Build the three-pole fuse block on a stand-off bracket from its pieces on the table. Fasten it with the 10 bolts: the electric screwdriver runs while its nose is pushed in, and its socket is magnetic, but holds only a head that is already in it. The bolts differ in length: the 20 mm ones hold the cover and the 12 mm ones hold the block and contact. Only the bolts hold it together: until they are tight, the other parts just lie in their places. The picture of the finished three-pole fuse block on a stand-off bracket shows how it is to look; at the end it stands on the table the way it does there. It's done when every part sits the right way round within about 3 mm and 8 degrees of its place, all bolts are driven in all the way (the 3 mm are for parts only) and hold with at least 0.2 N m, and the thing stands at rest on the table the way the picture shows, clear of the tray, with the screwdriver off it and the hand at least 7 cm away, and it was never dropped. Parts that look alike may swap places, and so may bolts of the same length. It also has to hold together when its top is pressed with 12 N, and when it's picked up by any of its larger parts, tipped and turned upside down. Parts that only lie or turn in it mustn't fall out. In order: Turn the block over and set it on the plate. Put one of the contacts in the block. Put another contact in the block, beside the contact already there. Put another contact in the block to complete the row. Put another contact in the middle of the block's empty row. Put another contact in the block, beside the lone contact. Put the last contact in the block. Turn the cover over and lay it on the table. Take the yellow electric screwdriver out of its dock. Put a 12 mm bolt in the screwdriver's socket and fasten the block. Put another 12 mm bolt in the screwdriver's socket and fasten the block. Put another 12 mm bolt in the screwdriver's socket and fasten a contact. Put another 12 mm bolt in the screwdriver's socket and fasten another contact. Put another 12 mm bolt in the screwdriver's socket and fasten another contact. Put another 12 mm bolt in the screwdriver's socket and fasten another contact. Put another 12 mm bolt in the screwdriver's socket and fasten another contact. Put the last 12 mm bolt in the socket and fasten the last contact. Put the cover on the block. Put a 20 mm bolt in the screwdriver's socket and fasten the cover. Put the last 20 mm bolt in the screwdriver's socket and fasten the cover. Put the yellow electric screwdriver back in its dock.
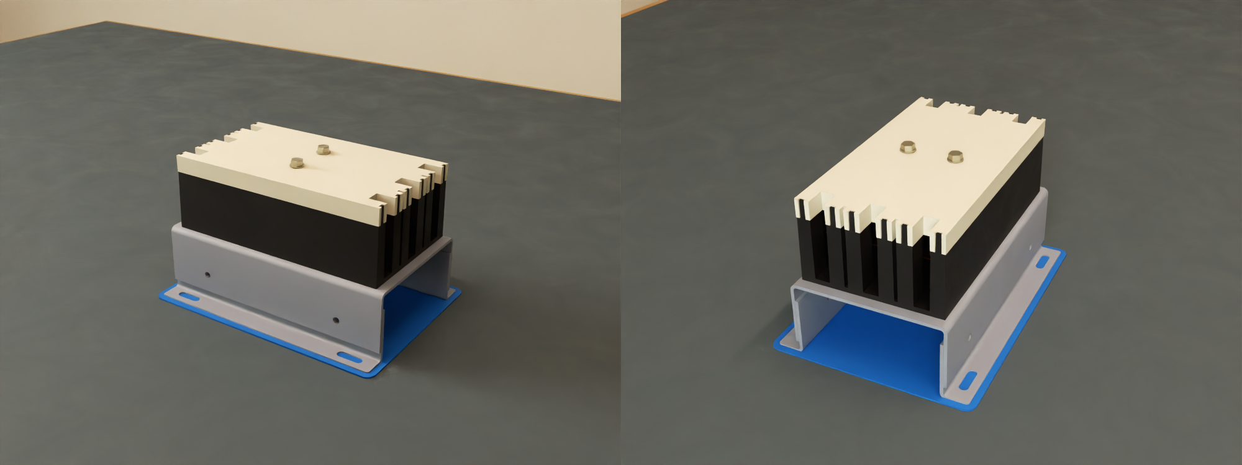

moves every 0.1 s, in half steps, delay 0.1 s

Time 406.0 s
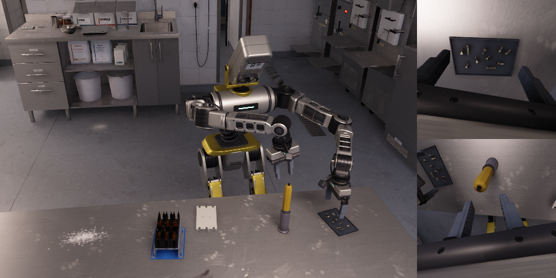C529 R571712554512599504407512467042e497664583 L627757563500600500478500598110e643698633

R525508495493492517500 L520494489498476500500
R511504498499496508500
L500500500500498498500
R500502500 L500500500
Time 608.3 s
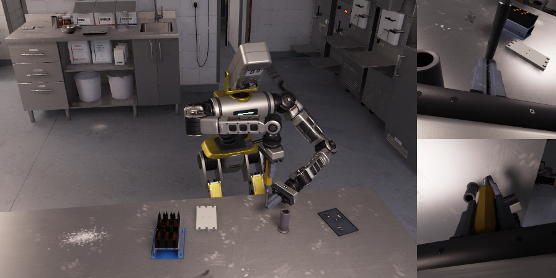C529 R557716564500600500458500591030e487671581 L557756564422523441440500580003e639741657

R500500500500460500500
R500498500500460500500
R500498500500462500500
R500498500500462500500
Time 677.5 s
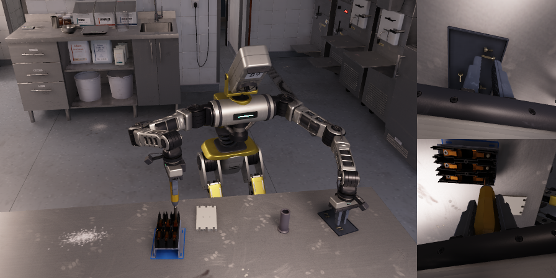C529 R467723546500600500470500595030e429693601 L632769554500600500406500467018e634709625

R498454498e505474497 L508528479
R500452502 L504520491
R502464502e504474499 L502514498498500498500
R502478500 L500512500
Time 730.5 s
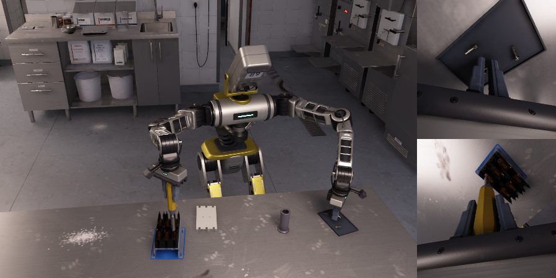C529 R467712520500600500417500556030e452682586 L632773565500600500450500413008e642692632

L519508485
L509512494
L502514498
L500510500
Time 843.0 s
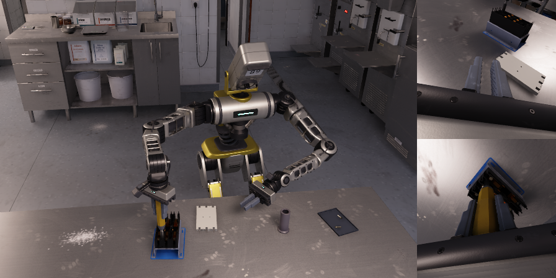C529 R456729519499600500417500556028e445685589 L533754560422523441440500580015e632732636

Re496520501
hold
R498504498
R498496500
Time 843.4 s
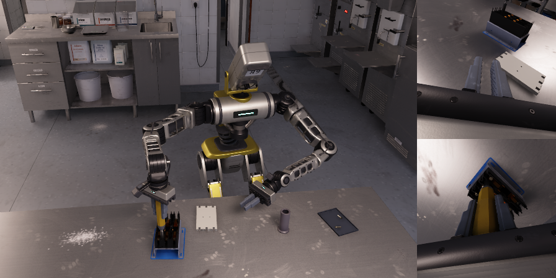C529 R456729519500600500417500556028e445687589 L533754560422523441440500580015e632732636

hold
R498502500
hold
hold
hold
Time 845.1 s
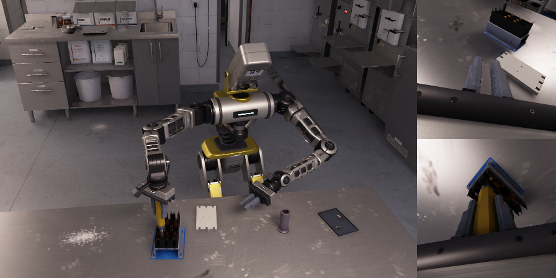C529 R456729519500600500417500556028e444687589 L533754560422523441440500580015e632732636

hold
hold
hold
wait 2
Re496514501
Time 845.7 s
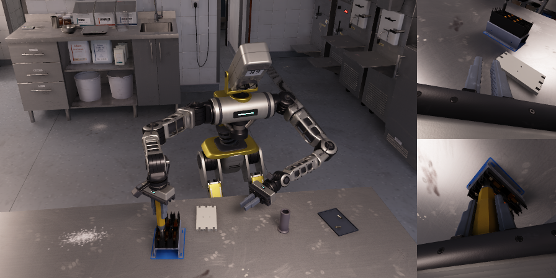C529 R456729519500600500417500556028e444687589 L533754560422523441440500580015e632732636

hold
hold
hold
hold
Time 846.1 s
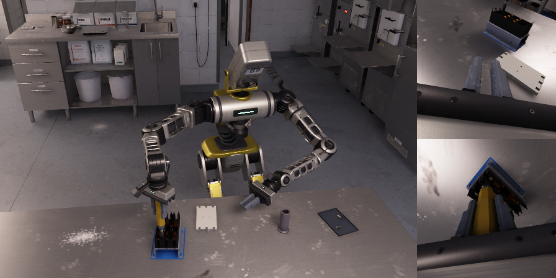C529 R456729519500600500417500556028e444688589 L533754560422523441440500580015e632731636

hold
R500512498
hold
hold
hold
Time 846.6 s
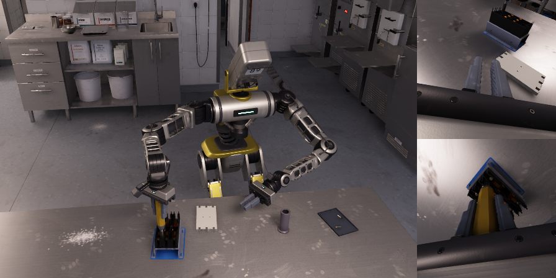C529 R456729519500600500417500556028e444688589 L533754560422523441440500580015e632731636

hold
hold
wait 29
R498510498
R500494498
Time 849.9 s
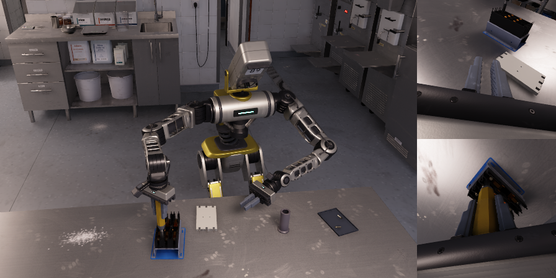C529 R456729519500600500417500556028e444688588 L533754560422523441440500580015e632731636

R500470500
R500448500
R502426500
R502432500
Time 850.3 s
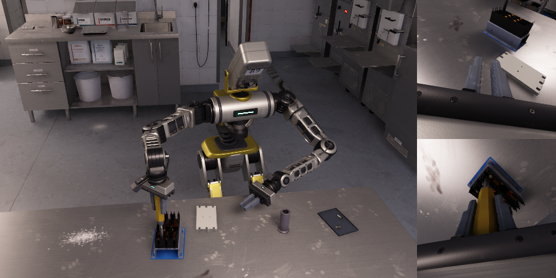C529 R456722519500600500417500556028e445686588 L533754560422523441440500580015e632731636

R500446498
R500466498
hold
hold
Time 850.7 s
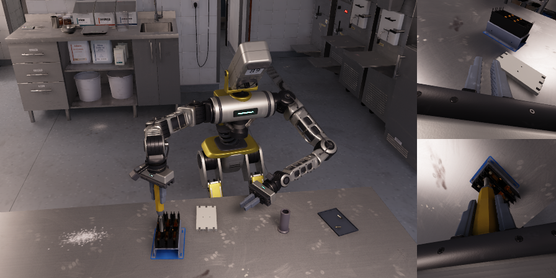C529 R456712518500600499417500556028e449680587 L533754560422523441440500580015e632731636

hold
hold
B500500499
R493498503 L496500499500502500500 B500500494
R482498509500504500500 L488500500500504500500 B500500486
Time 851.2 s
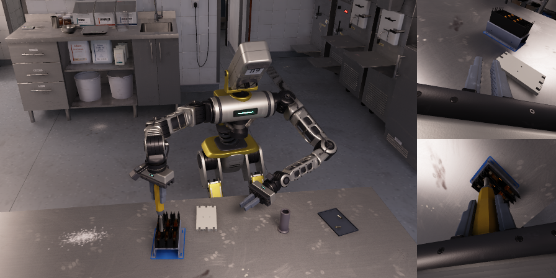C529 R455712519500600499418500557028e448680588 L532754560422523442441500580015e632730635

R469498515500506500500 L478500500500506500500 B500500477
R461498521500506500500 L471500503500506500500 B500500468
R459498525500508500500 L469498502500506500500 B500500460
R461498525500508500500 L469500504500508500500 B500500453
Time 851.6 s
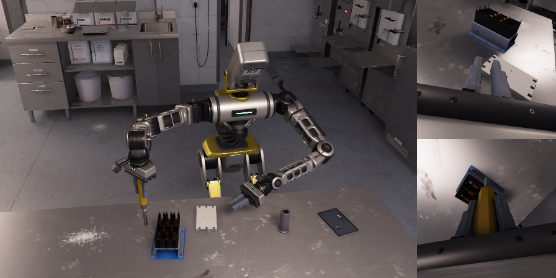C529 R434712531499600499426500568028e434681600 L516754561415523453452500588015e624729623

R465498526500508498500 L471500505500508500500 B500500446
R469498525500506498500 L475500505500506500500 B500500440
R469498525500506500500 L476500508500506500500 B500500434
R475498526500506500500 L478500508500506500500 B500500429
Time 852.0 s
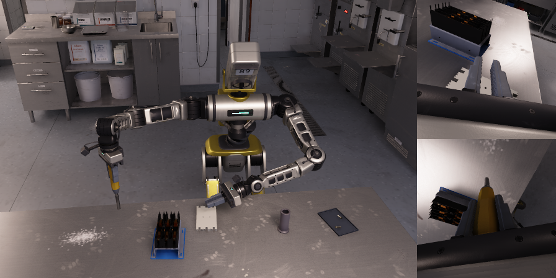C529 R407712553500600499441500581028e421682617 L493754567407523471470500595015e612726609

R479498525 L480500509 B500500425
R484498521500504500500 L482500509500504500500 B500500422
R486498520 L486500508500504500500 B500500419
R491498517500504500500 L491498506498504500500 B500500417
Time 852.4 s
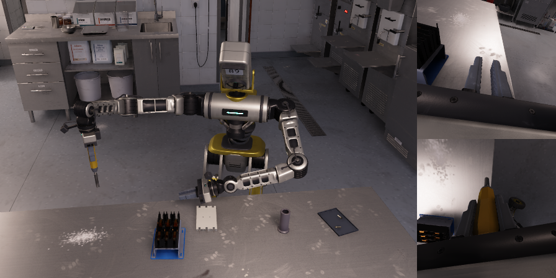C529 R375712596500600499467500594028e405683657 L461754583403523500500500600015e584724588

R494498513 L495500507 B500500416
R499498508 L497498504 B500500417
B500500418
R502498498 B500500420
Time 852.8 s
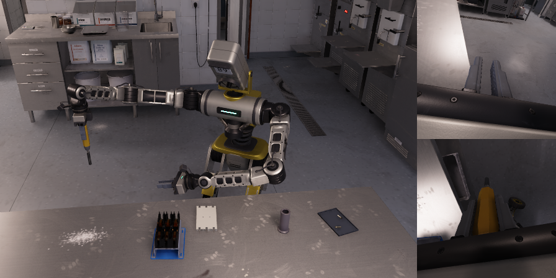C529 R358712640500600499493501600028e403683690 L438754605406523525525501597015e559723578

R501498492 L503500496 B500500422
R503498486502498500500 L505500493500498500500 B500500426
R503498482502496500500 L508500489 B500500431
R502498478500496500500 L509500485500496500500 B500500436
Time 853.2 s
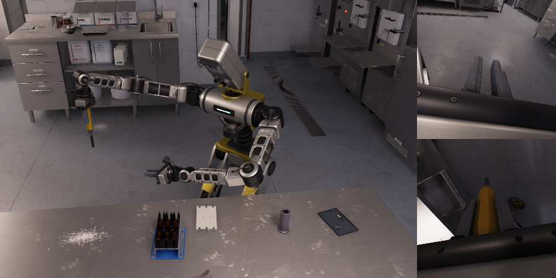C529 R354712677500600500514500599028e408683717 L425754627413523544545500589015e537724574

R501498472500496500500 L510500481500494500500 B500500442
R502496468500496500500 L510502481 B500500449
R501496464500494500500 L510500477500494500500 B500500456
R497498461500494500500 L511500476500494500500 B500500464
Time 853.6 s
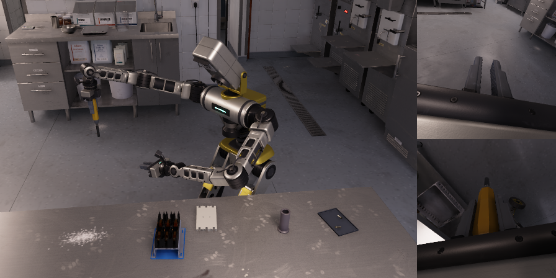C529 R355712699500600500526500597028e415682731 L419754640419523554556501583015e524726574

R495498458500494500500 L511500474500494500500 B500500472
R496498455500492502500 L509498471500492500500 B500500480
R496498455500492502500 L511500472500492500500 B500500488
R497498453500492500500 L512500470500492500500
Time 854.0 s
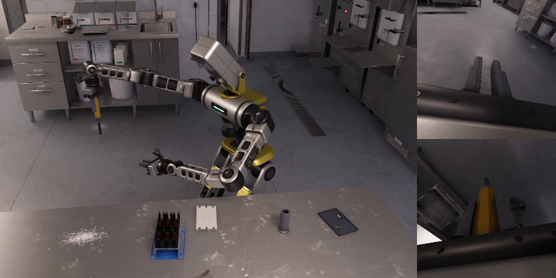C529 R355712701499600500527501596028e416681731 L419754641420523555557501582015e523729573

R496498457500494500500 L509500471502494500500
R498498467502494500500 L508502479500496500500
R499498484 L504500491500498500500
R499496492 L503498496500498500500
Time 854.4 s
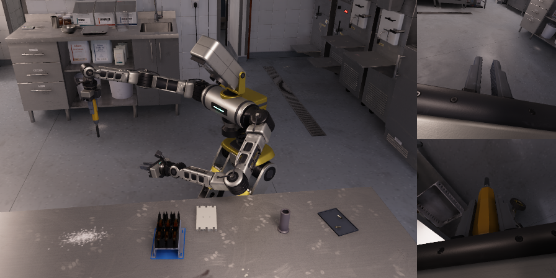C529 R354712694499600501523500597028e416680725 L420754637418523552554500584015e527730571

hold
hold
hold
hold
L500500500
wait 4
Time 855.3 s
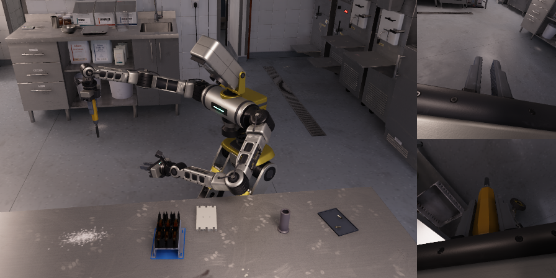C529 R354712693499600500523500597028e416680724 L420754637418523552553500585015e527731572

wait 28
L505500497501500496540
L522502478510494481540
L542504457517488464540
L562506440524482447540
L574508430528476438534e553444453
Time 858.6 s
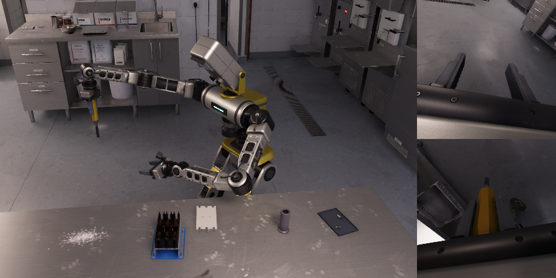C529 R354712693499600500523500597028e416680724 L427754630420534549547484587081e534726566

L579506425528470434500
L580504421528466434500
L582504421524460435500e556450474
L583504424521456439500
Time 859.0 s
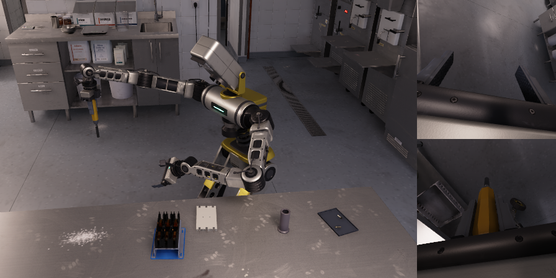C529 R354712693499600500523500597028e416680724 L443756614432560542510451587100e546715558

L583504424519454440500
L584506422517450440500
L584504422512446443500
L584504422508444447500e536462492
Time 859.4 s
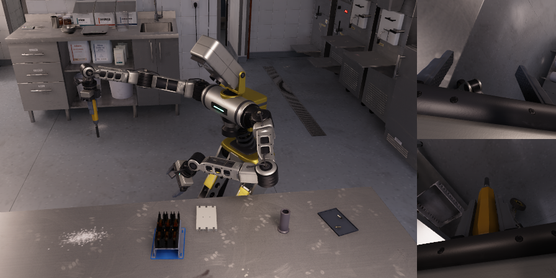C529 R354712693499600500523500597028e416680724 L461757598451582530457447573100e557707555

L584504420504440448500
L584504420501438449500
L584502422497438453500
L581500425494438456500
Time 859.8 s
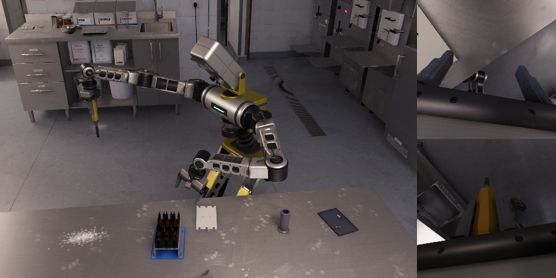C529 R354712693499600500523500597028e416680724 L479757581474595516415470543100e564701555

L572498432490444464500
L560500442489452472500
L547500456490464478500
L534500468493472482500
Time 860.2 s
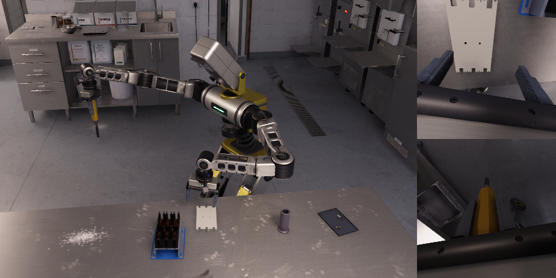C529 R354712693499600500523500597028e416680724 L493757568494600503400494507100e568699555

L520500481496484491500
hold
hold
hold
